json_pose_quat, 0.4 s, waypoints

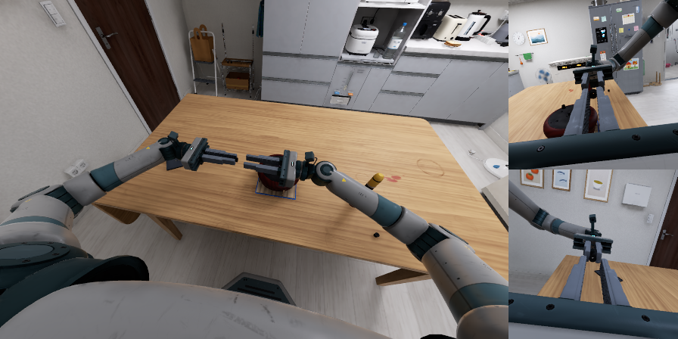R 517 117 980, 1 100 0, 100 -1 0, 26. L 517 175 980, -1 -100 0, -100 1 0, 14. Base. Camera 129 16 1433, 61 13 -78, 20 -98 0
{"right": {"position": [0.517, 0.117, 0.980], "rotation": [0.497, -0.503, -0.497, -0.504], "gripper": 0.026}, "left": {"position": [0.517, 0.175, 0.980], "rotation": [0.503, 0.498, -0.500, 0.498], "gripper": 0.014}, "base": [0.000, 0.000, 0.000]}

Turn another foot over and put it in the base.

{"right": {"position": [0.515, 0.097, 0.978], "rotation": [0.488, -0.513, -0.507, -0.493]}, "left": {"position": [0.524, 0.168, 0.976], "rotation": [0.486, 0.516, -0.517, 0.479], "gripper": 0.007}}
